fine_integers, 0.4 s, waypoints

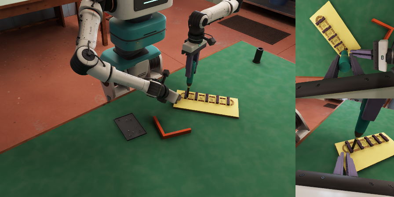R 371 -9 29, -13 76 -64, 99 17 0, 8. L 392 39 166, 0 0 -100, 17 -99 0, 35. Base. Camera 1063 -785 854, -59 50 -63, 63 77 1
37073,-927,2890,-15267,-18127,-7153,827,39221,3948,16605,-31294,-2685,55,3457,0,0,0

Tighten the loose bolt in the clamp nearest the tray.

36922,-1114,2498,-15343,-18185,-7108,913,39067,4074,16605,-31386,-2627,-4,2422,-27,0,1
